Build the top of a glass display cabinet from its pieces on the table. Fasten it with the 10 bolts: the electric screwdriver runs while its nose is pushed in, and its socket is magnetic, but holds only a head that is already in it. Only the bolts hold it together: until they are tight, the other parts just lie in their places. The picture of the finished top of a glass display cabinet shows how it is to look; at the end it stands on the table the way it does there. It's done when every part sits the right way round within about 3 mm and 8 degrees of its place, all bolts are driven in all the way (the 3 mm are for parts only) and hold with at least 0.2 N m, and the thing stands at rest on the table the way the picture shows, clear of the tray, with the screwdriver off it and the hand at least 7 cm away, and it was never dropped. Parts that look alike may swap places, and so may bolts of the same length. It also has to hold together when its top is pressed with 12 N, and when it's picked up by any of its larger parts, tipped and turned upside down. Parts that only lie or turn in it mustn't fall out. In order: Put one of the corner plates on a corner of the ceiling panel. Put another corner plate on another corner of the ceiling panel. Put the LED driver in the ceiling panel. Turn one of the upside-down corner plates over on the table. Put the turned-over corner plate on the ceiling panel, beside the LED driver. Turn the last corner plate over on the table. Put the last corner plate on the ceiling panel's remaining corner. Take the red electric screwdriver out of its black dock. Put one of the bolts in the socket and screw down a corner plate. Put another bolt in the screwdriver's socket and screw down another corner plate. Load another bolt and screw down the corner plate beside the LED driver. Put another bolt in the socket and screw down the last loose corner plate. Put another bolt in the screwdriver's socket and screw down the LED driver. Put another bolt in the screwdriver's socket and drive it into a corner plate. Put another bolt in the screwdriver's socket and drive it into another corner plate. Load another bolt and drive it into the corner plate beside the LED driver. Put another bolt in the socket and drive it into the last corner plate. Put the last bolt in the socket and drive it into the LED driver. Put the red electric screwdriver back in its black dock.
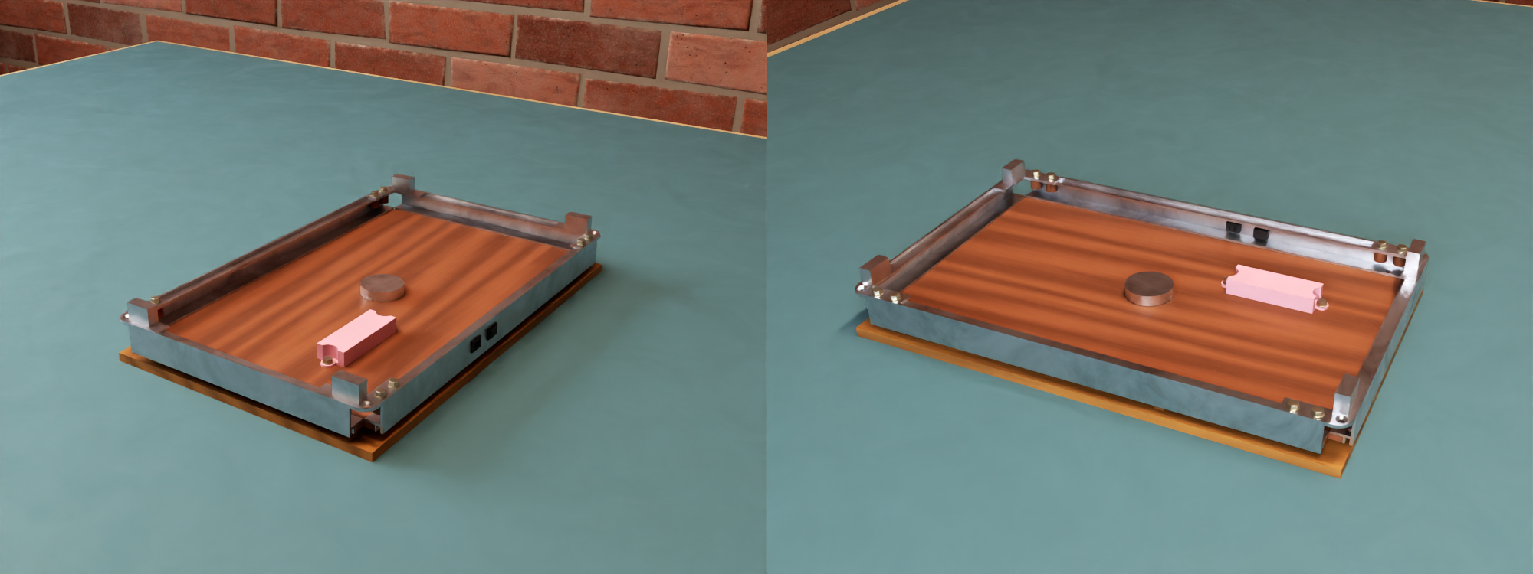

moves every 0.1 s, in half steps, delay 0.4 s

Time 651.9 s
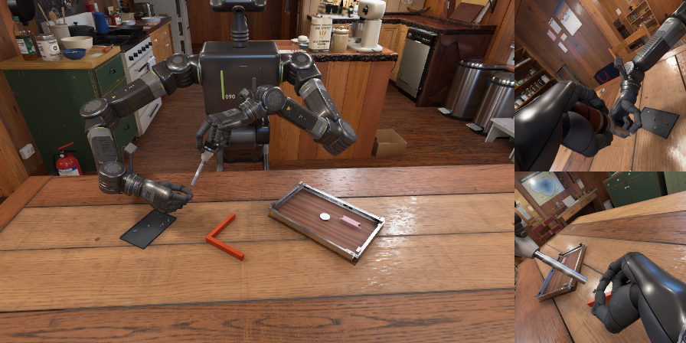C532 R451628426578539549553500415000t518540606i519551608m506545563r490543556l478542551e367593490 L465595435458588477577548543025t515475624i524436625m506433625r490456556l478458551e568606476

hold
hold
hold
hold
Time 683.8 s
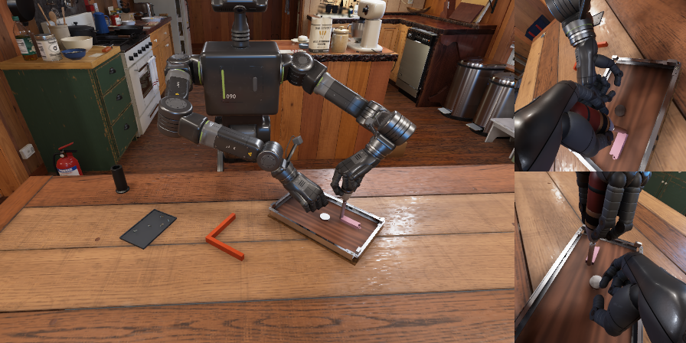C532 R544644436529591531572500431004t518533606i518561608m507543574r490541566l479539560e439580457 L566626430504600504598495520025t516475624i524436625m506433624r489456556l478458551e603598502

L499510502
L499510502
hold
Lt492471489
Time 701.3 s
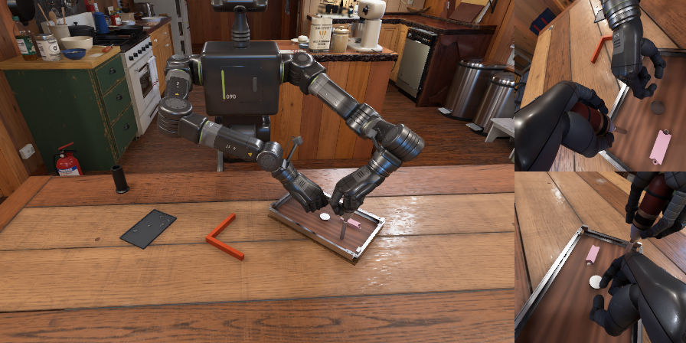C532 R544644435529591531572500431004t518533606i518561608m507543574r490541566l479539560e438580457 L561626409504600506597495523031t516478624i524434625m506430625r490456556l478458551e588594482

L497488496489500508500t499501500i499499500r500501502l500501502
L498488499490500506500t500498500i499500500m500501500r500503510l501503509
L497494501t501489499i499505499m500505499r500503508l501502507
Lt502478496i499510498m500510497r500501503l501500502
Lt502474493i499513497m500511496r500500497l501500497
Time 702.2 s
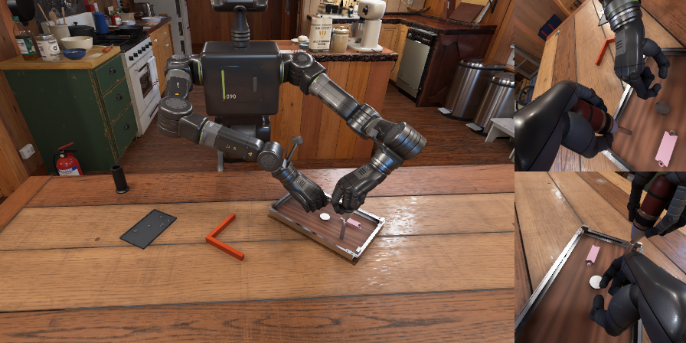C532 R544644436529591531572500431004t518533606i518561608m507543574r490541566l479539560e439580457 L561624408500600500597500523030t515476624i524432625m506432625r490459564l479461558e589595484

Lt500491498i499506499m500503499r500499497l500499498
Lt500495499i499504499m500502499
Lt500497499i499503499m500501499r500499499
L499502502t500498500m500501500r500500501
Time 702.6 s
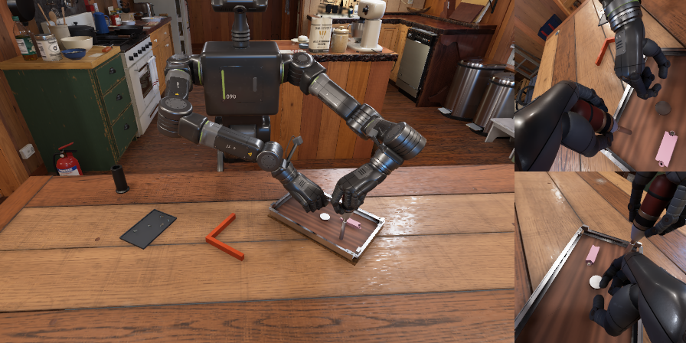C532 R544644435529591531572500431004t518533606i518561608m507543574r490541566l479539560e439580457 L561624408500600500597499523029t515476624i524432625m507432625r490459559l479460554e589595484

Lt500497500r500500502l500500502
L498504504t501494499i499504499
Lt501492499m500502500r500499500l500500501
Ll500500499
Lr500500498
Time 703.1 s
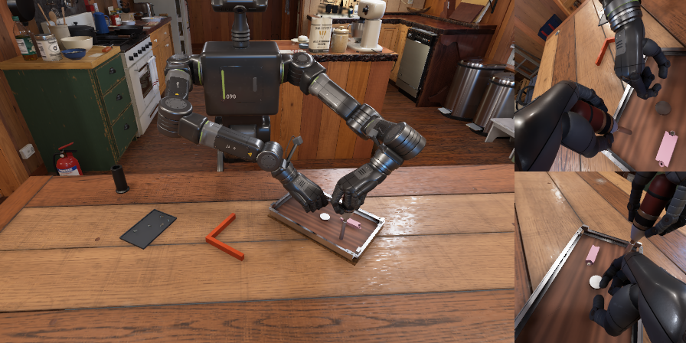C532 R544644435529591531572500431004t518533606i518561608m507543574r490541566l479539560e439580457 L561625408500600500597500523031t515478624i524432625m507432625r490458558l479459552e589595484

Lt501491498i500505499m500503499r500500499
Lt502481495i499511498m499508497l501500500
L499502502t503468489i498517495m499514494
Lt504463486i497520494m499517493r500500499l500499499
Li497520493
L497502501r500499498
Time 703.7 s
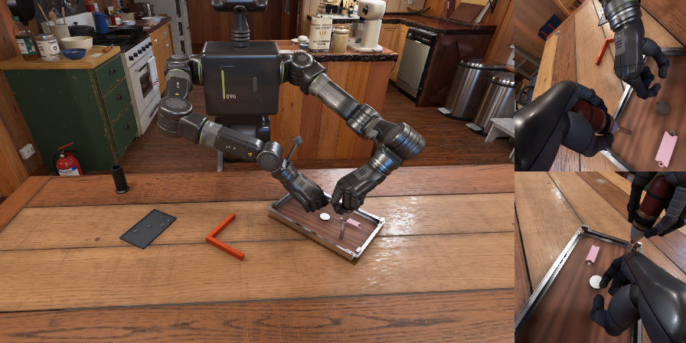C532 R544644435529591531572500431004t518533606i518561608m507543574r490541566l479539560e439580457 L561625408500600500597500523029t515477624i524432625m506432625r490458558l478459553e589595484

hold
Ll500500499
hold
hold
hold
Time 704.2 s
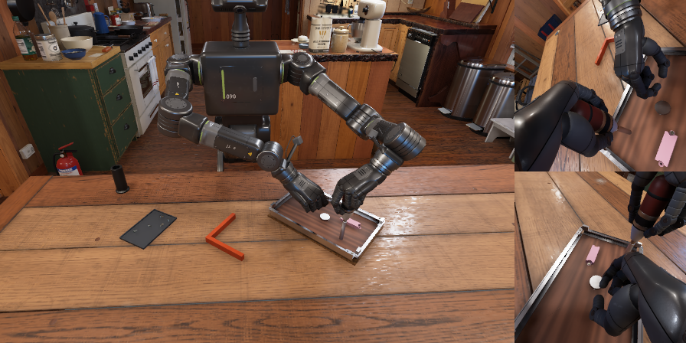C532 R544644436529591531572500431004t518533606i518561608m507543574r490541566l479539560e439580457 L561625408500600500597500523027t515476624i524433625m506433624r490457557l478458552e589595484

Lt504464485
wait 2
Le478524494
hold
Lm500516494
hold
Lt503464486
hold
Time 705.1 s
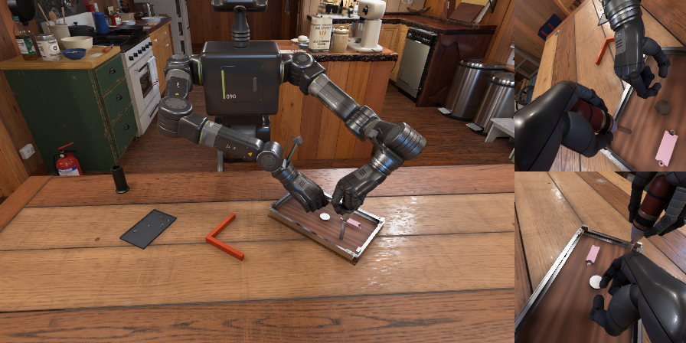C532 R544644436529591531572500431004t518533606i518561608m507543574r490541566l479539560e439580457 L561625408500600500597500523027t515475624i524433625m506433624r490457556l478458551e587598483

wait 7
L498496504
L498478504
L498454504
L499428502
L498416504t503465486m499516494
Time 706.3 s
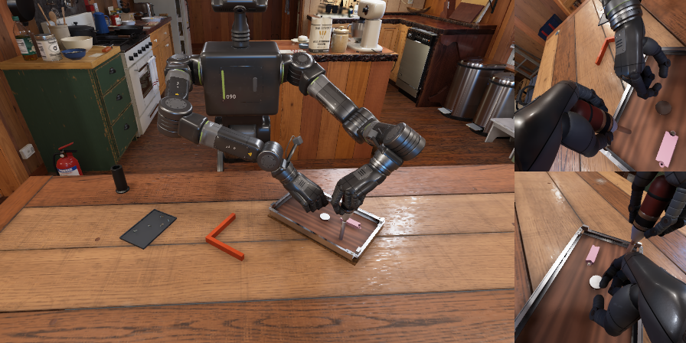C532 R544644435529591531572500431004t518533606i518561608m507543574r490541566l479539560e439580457 L561625408500600500597500523027t516475624i524433625m506433625r490457556l478458551e587598483

L498422504
L498432504
L499448502
L499458502m500515494
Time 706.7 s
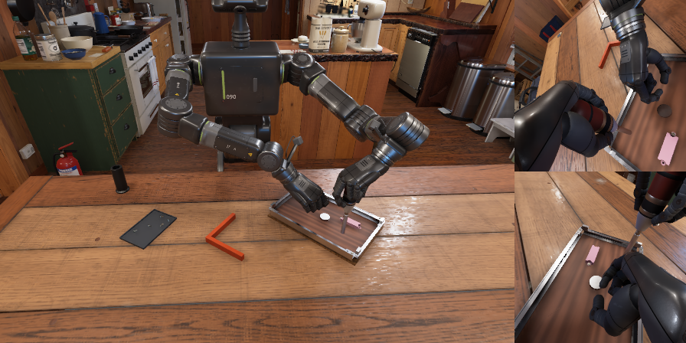C532 R544644435529591531572500431004t518533606i518561608m507543574r490541566l479539560e438580457 L561616408500600500597499523027t515475624i524433625m506433625r490457556l478458551e587595482

L498476504t503466487
hold
hold
Li497519494
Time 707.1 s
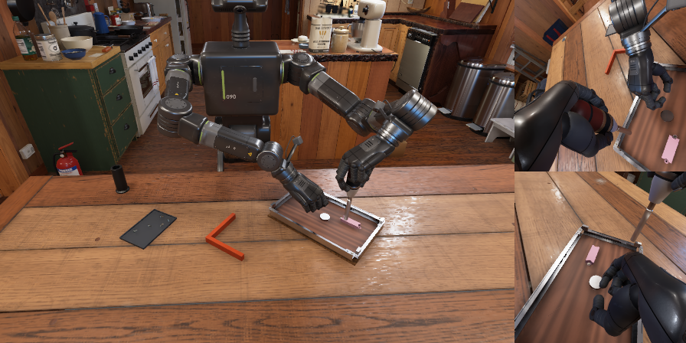C532 R544644435529591531572500431004t518533606i518561608m507543574r490541566l479539560e438580457 L561605408500600500597500523027t515475624i524433625m506433625r490457556l478458551e587589479

hold
hold
hold
hold
Lt503467487
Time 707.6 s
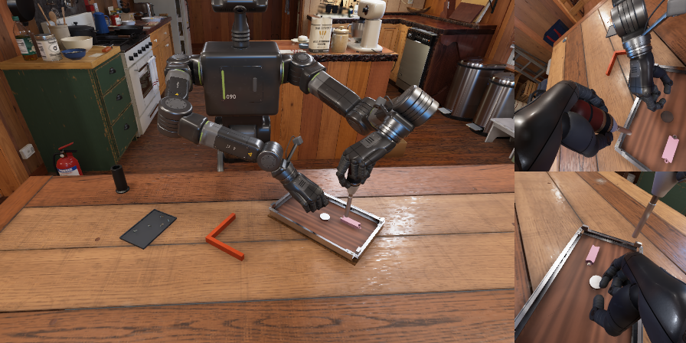C532 R544644435529591531572500431004t518533606i518561608m507543574r490541566l479539560e438580457 L561603408500600500597500523027t515475624i524433625m506433625r490457556l478458551e587588479

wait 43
R496496503
R492480503500496500500
R481466502500492500500
R452468499497482501500
R419486497495470502500
R397500493495462502500
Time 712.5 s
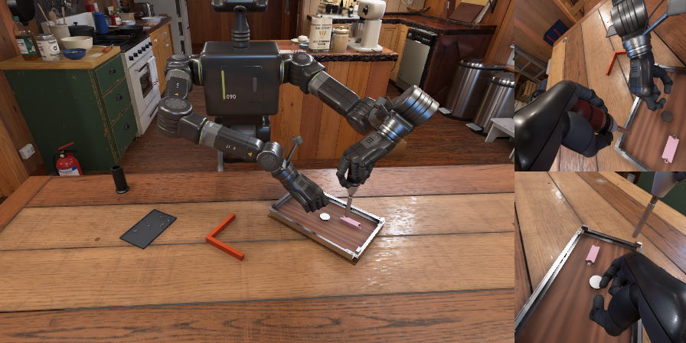C532 R544644436529591531572500431004t518533606i518561608m507543574r490541566l479539560e438580457 L561603408500600500597499523028t515475624i524433625m506433625r490457556l478458551e587588479

R391504492496460503500
R391504492496460503500e432526512
R391504492496460503500 Lt502467487
R391502492496460503500
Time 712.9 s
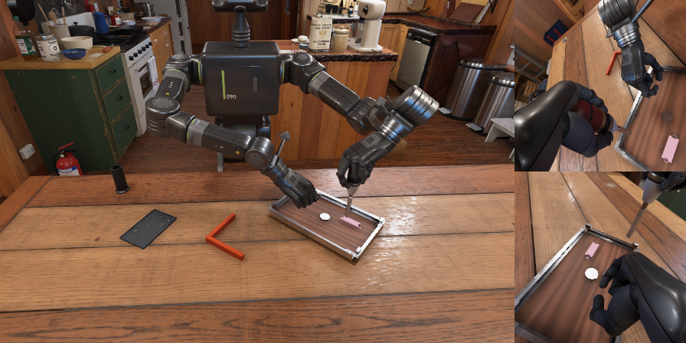C532 R530640434522592533584500445004t518533606i518561608m507543574r490541566l479539560e426581456 L561603408500600500597500523028t515475624i524433625m506433625r490457556l478458551e587588479

R392502490497460501500
R391502488496460500500e459508511
R391506488496460500500 Lt503467488
R392506490495460502500
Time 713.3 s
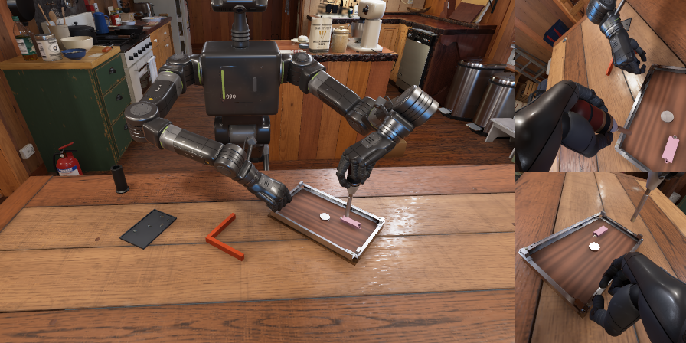C532 R511641432513593535594500466004t518533606i518561608m507543574r490541566l479539560e415584458 L561603408500600500597500523028t515475624i524433625m506433625r490457556l478458551e587588479

R393506493495460502500
R392504490496460500500e474496508
R390502489496460500500 Lm499514495
R390502489496460500500
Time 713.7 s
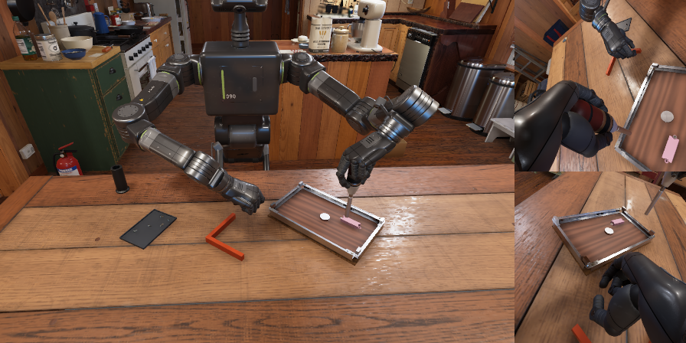C532 R487642429502594533600500496004t518533606i518561608m507543574r490541566l479539560e404587462 L561603408500600500597500523028t514475624i523433625m506433625r490457556l478458551e587588479

R392500490496460500500
R393502493496460500500 Lt504468488
R393500493494460499500e488488503
R390502494494460499500
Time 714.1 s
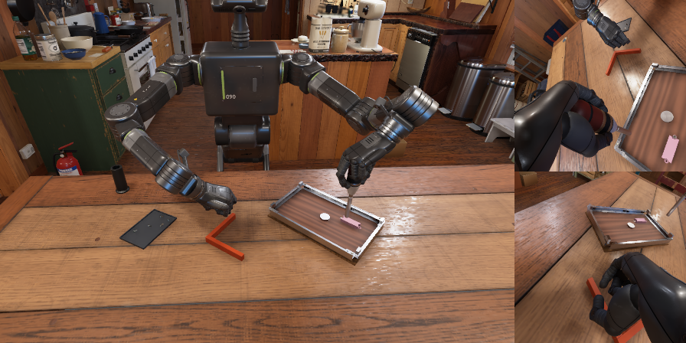C532 R468643427494595530598500519004t518533606i518561608m507543574r490541566l479539560e399587463 L561603408500600500597499523028t514475624i523433625m506433625r490457556l478458551e587588479

R391502492496460498500
R394506494496460498500 Lt503467488
R400504492496462498500e499490497
R409506490496468500500
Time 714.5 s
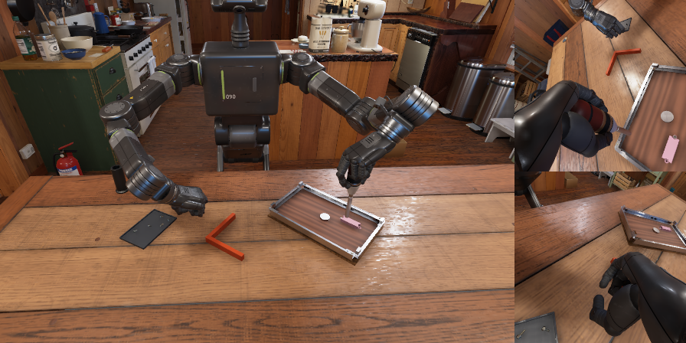C532 R444644425488597523588500548004t518533606i518561608m507543574r490541566l479539560e394585465 L561603408500600500597499523028t514475624i523433626m505433625r490457556l478458551e587588479

R427508491497474501500
R453520495497482501500
R478528500 Lt503468488
R494524504499496502500
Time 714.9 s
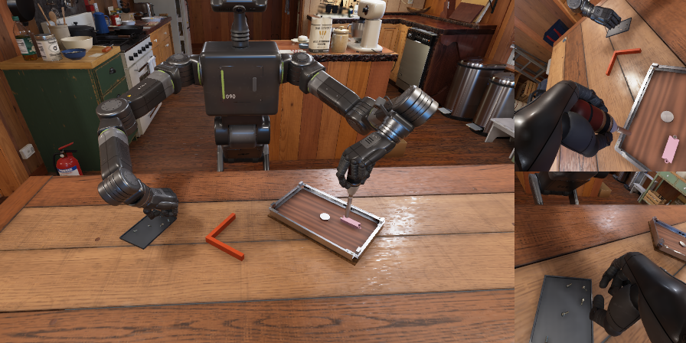C532 R426645423485597518574500567004t518533606i518561608m507543574r490541566l479539560e393584466 L561603408501600500597499523028t514475624i523433626m505433625r490457556l478458551e587588479

hold
hold
R499498502
hold
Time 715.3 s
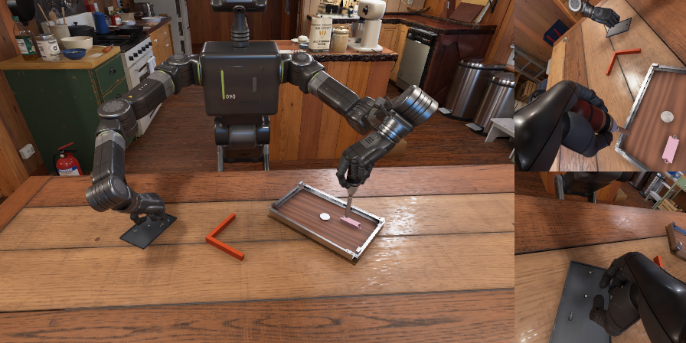C532 R417650421483597515567500574004t518533606i518561608m507543574r490541566l479539560e394585465 L561603408501600500597499523028t514475624i523433626m505433625r490457556l478458551e587588479

Lm501514494
hold
hold
Lt503467488
hold
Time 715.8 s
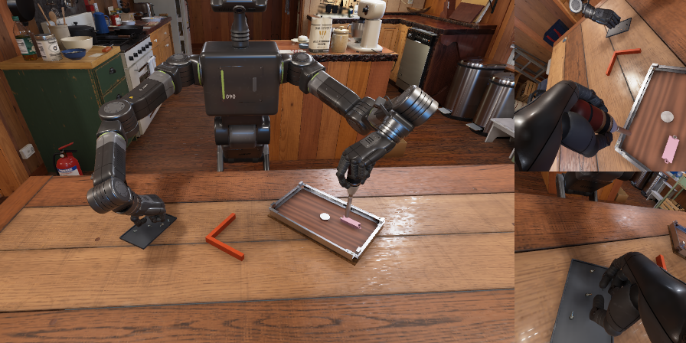C532 R417650421482597515567501574004t518533606i518561608m507543574r490541566l479539560e394585465 L561603408501600500597499523028t514475624i523433626m505433625r490457556l478458551e587588479

hold
hold
hold
Lt504468488
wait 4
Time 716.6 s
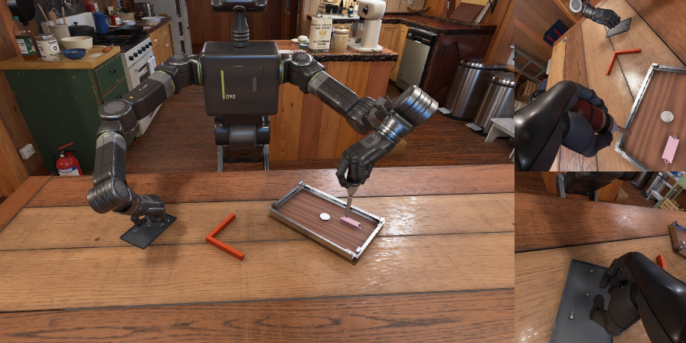C532 R417650421482597515567501574004t518533606i518561608m507543574r490541566l479539560e394585465 L561603408501600500597499523028t514476624i524433626m507433625r490457556l478458551e587588479

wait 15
R496512509500506500500
R493526514500512500500
R492536516
R496534509499506497500
R498522504
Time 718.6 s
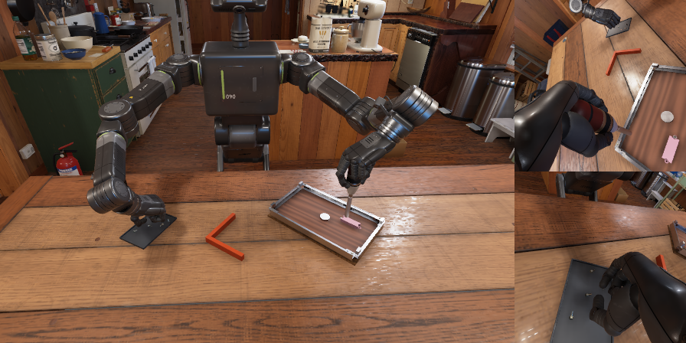C532 R417650421482597515567501574004t518533606i518561608m507543574r490541566l479539560e394585465 L561603408501600500597499523028t515476624i524433626m507433625r490457556l478458551e587588479

R499508502
hold
hold
Lm499514494
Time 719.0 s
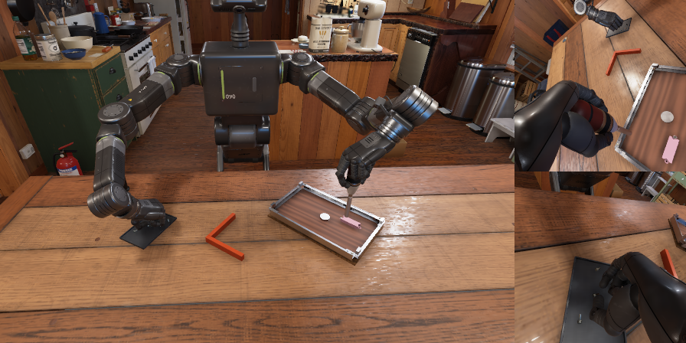C532 R416657424483597516571501570004t518533606i518561608m507543574r490541566l479539560e392589467 L561603408501600500597499523028t515476624i524433626m507433625r490457556l478458551e587588479

R499500502 Lt504467488
R499502502
R500506500
R499510502
R499510502
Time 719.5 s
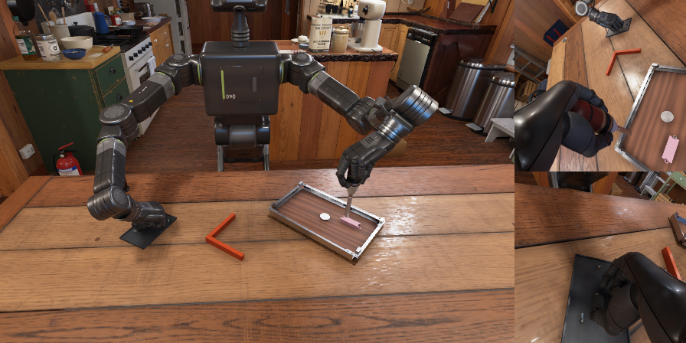C532 R416658423484597516571500570004t518533606i518561608m507543574r490541566l479539560e393589467 L561603408501600500597499523028t515476624i524433626m507433625r490457556l478458551e587588479

R498510504
hold
R498506504
R498504504t499504501i500497501
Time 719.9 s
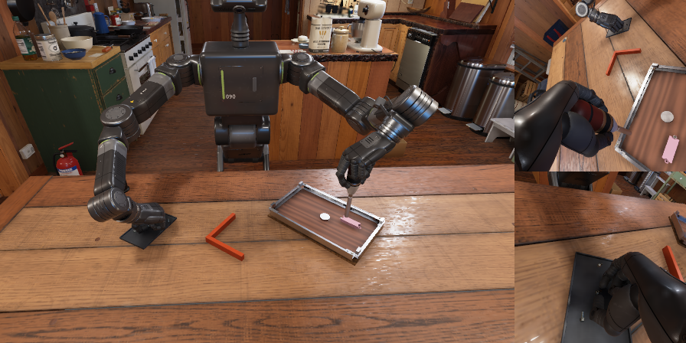C532 R416659423484597516571500570003t518533606i518561608m507543574r490541566l479539560e394590467 L561603408501600500597499523028t515476624i523433626m506433625r490457556l478458551e587588479

Ri500496501
hold
R498504504t500502501i501496501
R498502504i500496501
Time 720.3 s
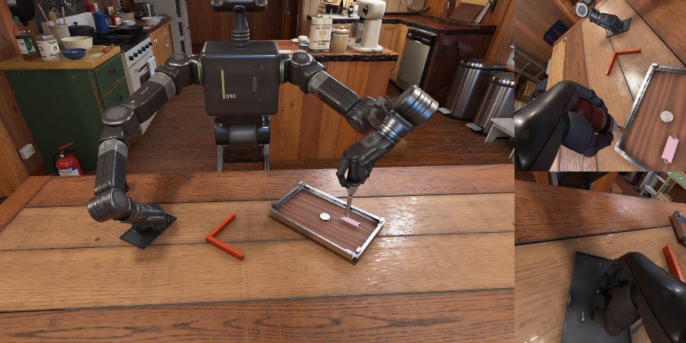C532 R416659423484597516571500570003t518534605i518561607m507543574r490541566l479539560e394590466 L561603408500600500597499523028t515476624i523433626m506433625r490457556l478458551e587588479

Ri500496501
Rt500502500i500496500
Rt500503500
Rt500503500 Lt503467488
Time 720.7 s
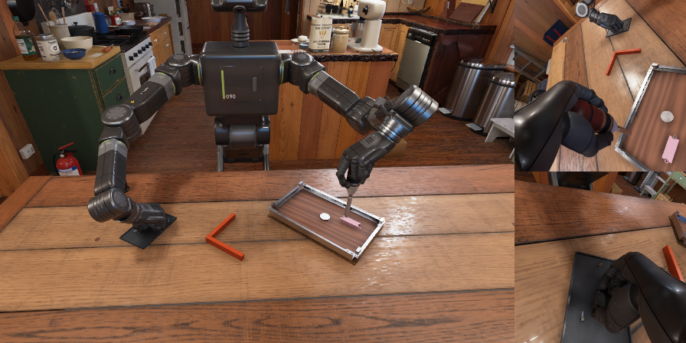C532 R416659423484597516571500570000t518537606i519557607m507543574r490541566l479539560e394590466 L561603408500600500597499523028t515476624i523433626m506433625r490457556l478458551e587588479

Rt500500499i500498499
Rt501506496i502492495m500500498r500500498l500500498
Rt502512492i503487491m500500497r500500497
Rt502515491i503485490m500500497l501500497
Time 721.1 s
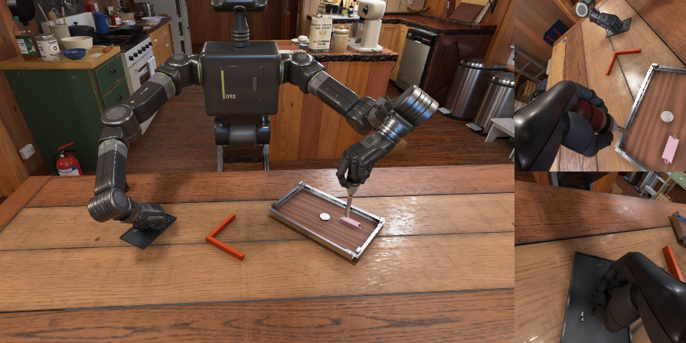C532 R416659423484597516571500570000t518539606i519553608m507543574r490541566l479539560e394590467 L561603408500600500597499523028t515476624i523433626m506433625r490457556l478458551e587588479

R498500504t502516490m500500497r500500497
R498496504m500500497r500500497l501501498
R499490502m500500497l500500498
R499482502m500500497r500500497l500500498
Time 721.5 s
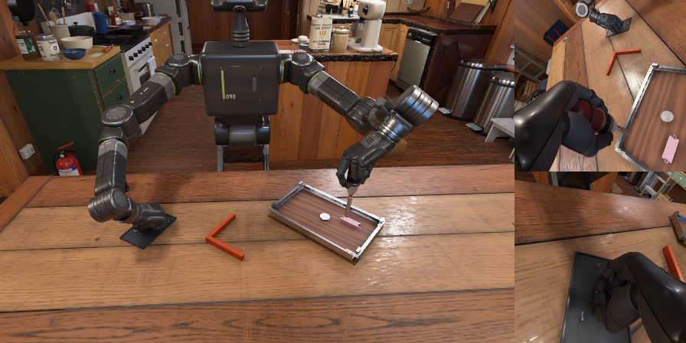C532 R416659423484597516571500570000t518539605i521552607m507543572r490541565l478540558e394590467 L561603408500600500597499523028t515476624i523433626m506433625r490457556l478458551e587588479

R499472502m500500497l500500498
R499468502m500500497r500500497l500501498
R499466502m500500497l500501498
R499474502m500501498r500501498l500501498
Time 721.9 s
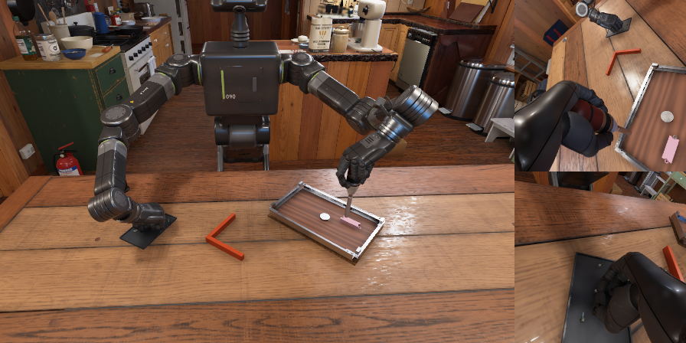C532 R416659423484597516571500570000t517539606i519552608m507543568r490541561l479540556e393590467 L561603408501600500597499523028t515476624i523433626m506433625r490457556l478458551e587588479

Rm500501498l500501498 Lm500514495
Rr499501498
Rm500501499r499501499 Lt502467488
hold
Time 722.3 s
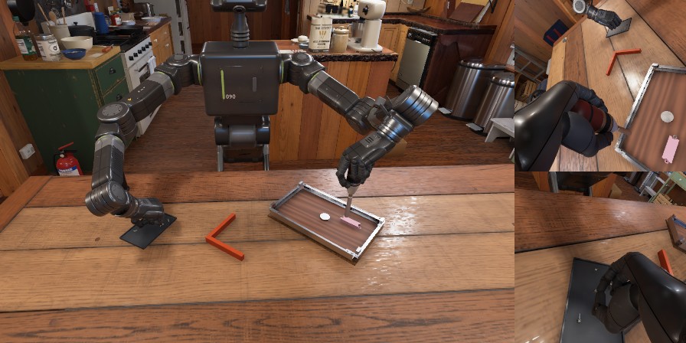C532 R416653423484597516571500570000t517539606i519552608m507543565r490541558l479541553e391588467 L561603408501600500597499523028t515476624i523433626m506433625r490457556l478458551e587588479

Rr500502499
Lt503468488
hold
hold
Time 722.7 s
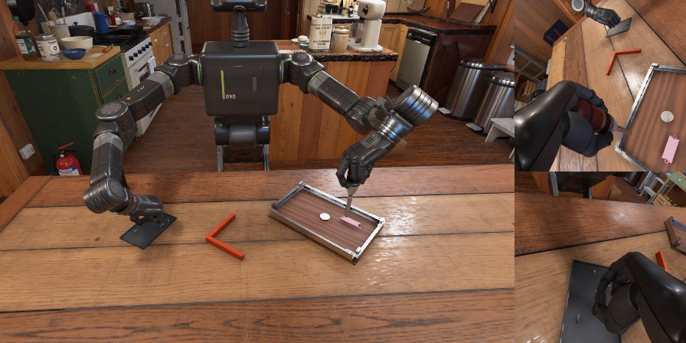C532 R416652423484597516571500570000t517539606i519552608m507544563r490542556l478542551e391587467 L561603408501600500597499523028t515476624i523433626m506433625r490457556l478458551e587588479

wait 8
Lt504468489i498518494
R499486502500506500500 Lt504469489
R498472504500516500500 Lm499514495
R501464503500528500500
R507464503502534501500 Lm499513495
R512470503502540501500 Lt503470489
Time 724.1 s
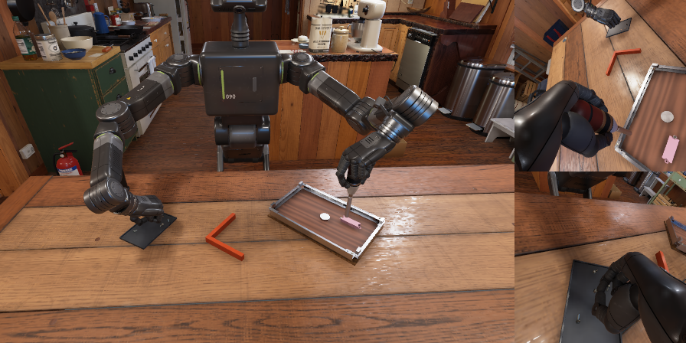C532 R416652423484597516571500570000t517539606i519552608m507545563r490543556l478542551e391587467 L561603408501600500597499523028t514476624i524433626m506433625r490457556l478458551e587588479

R516478503502542501500
R518486504502542501500e472494517
R519488502503540499500
R517486502503540499500t503516490
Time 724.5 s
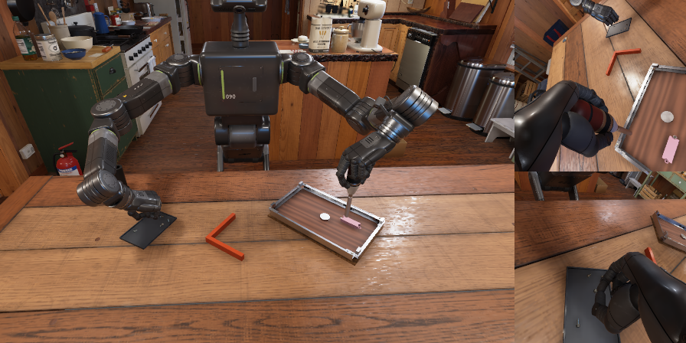C532 R417647423486597519581500558000t517539606i519552608m507545563r490543556l478542551e386585469 L561603408501600500597499523028t515476624i524433626m506433625r490457556l478458551e587588479

R519488502503542499500 Lt503470490
R518488504502542501500
R515486505502540501500
R518484504502540501500 L491488505499498502500
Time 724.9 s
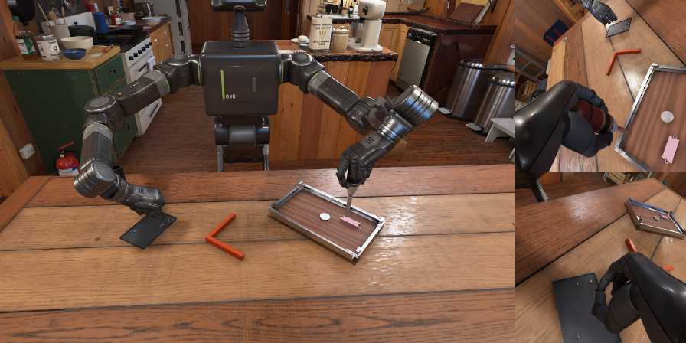C532 R421643424492597524595500530000t517539606i519552608m507545563r490543556l478542551e379584474 L561603408501600500597499523028t515476624i524433626m506433625r490457556l478458551e587588479

R518486504503540499500 L480476508498498504500
R518488504504540497500e475492524 L455472516497496507500
R516490503507540495500 L431476524495494511500
R516490503511538492500 L412482531493492514500
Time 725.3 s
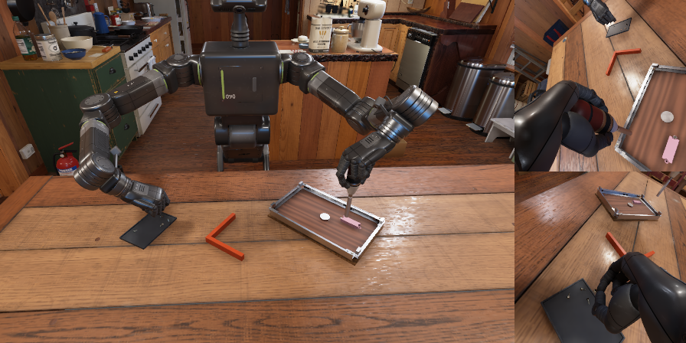C532 R424641424498596526600501505000t517539606i519552608m507545563r490543556l478542551e374584478 L561603408501600500597499523028t515476624i524433626m506433625r490457556l478458551e587588479

R514490502514536489500 L407484533494492517500
R513488502516536490500 L405482532494492517500
R515488501517536488500 L402482533494492517500
R516490503517534488500 L404482534492490516500
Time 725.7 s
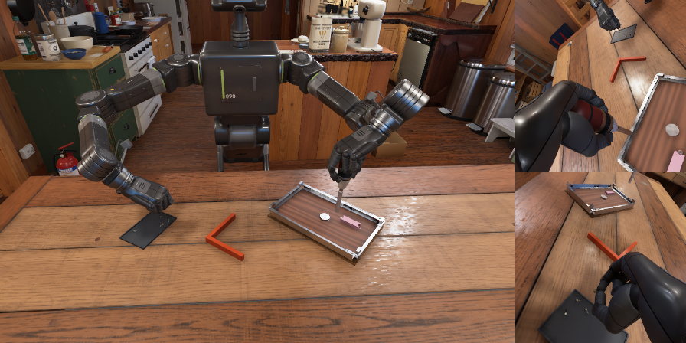C532 R428639424507596529598500478000t517539606i519552608m507545563r490543556l478542551e369583483 L553599410496600498597504526028t515476624i524433626m506433625r490457556l478458551e586590480

R516490503517534488500 L407484533494490517500
R516490503517536488500 L408484534494492517500
R514490502515536487500 L410482535494492517500
R513490504515536487500i504485489e484494519 L407482537492492516500
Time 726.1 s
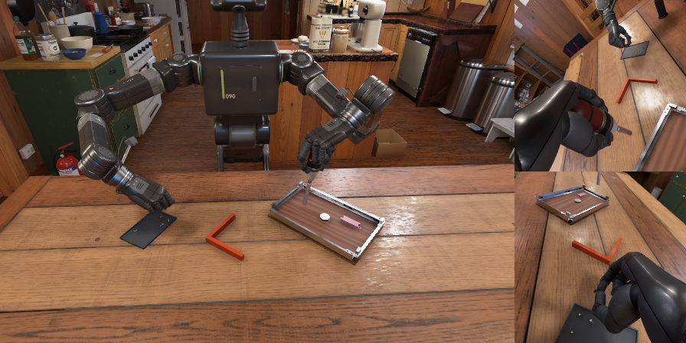C532 R431637425522591535589497454000t517539606i519552608m507545563r490543556l478542551e367584486 L533596416486599493594516531028t515476624i524433626m506433625r490457556l478458551e584599482

R514488502517534488500 L407484537492492516500
R516488503518532486500 L405488536492492516500
R521490503519528484500 L406488535494492517500
R524488505519520478500t504515490 L408488536494492517500
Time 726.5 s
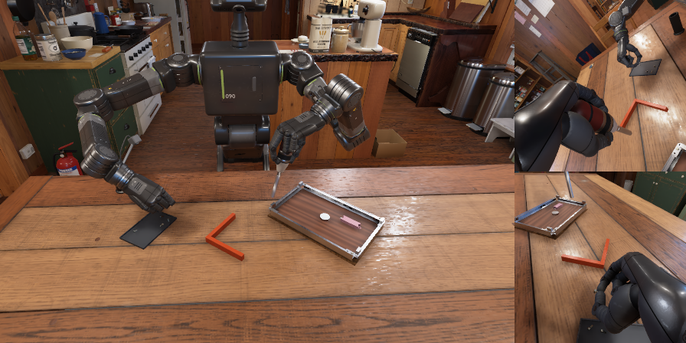C532 R435635425540583538573496431000t517540606i519552608m507545563r490543556l478542551e363584491 L512593423474596487589529536028t515476624i524433625m506433625r490457556l478458551e577607482

R529486505519512474500 L410484535492490516500
R531486504521506470500 L411484533492492516500
R533484505520502467500 L414484532493492514500
R531486504519500469500 L426492524496494513500
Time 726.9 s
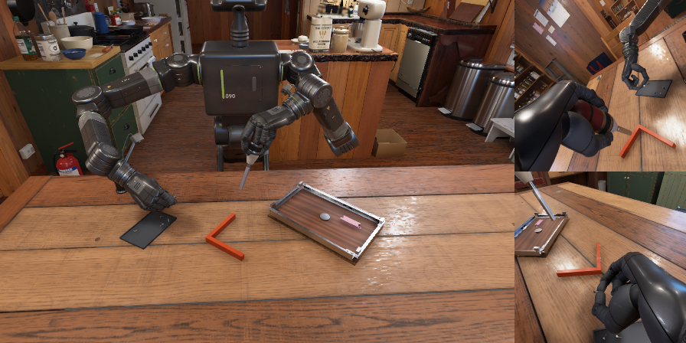C532 R439633426556574538557500418000t517539606i519552608m507545563r490543556l478542551e361584493 L492591429465592481583540539028t515476624i524433625m506433625r490457556l478458551e569613482

R529486505516500472500 L441500516495494511500e475508497
R523488502513500477500 L460514505
R521490503510500483500 L477522498
R514492502507500490500 L488520497
